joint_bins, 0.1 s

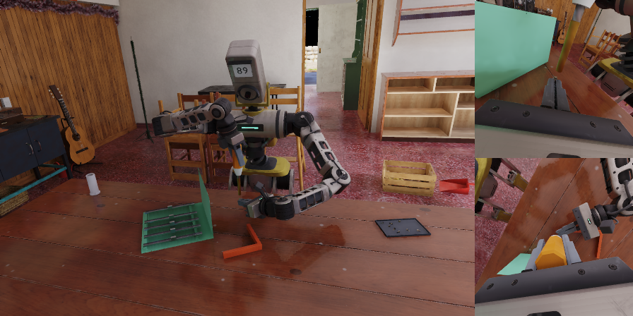R joints 103 17 -77 91 -64 98 124, 374 15 1003, -18 19 -97, 70 72 1, 33. L joints 50 31 -58 81 -49 83 -86, 387 22 838, -51 -83 -24, -85 52 0, 2. Torso joints 298. Base. Camera 1347 304 1417, -89 -27 -37, -26 96 -6

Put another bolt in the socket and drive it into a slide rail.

127 128 128 128 128 127 128 52 128 128 128 128 128 128 128 0 128 128 128 128
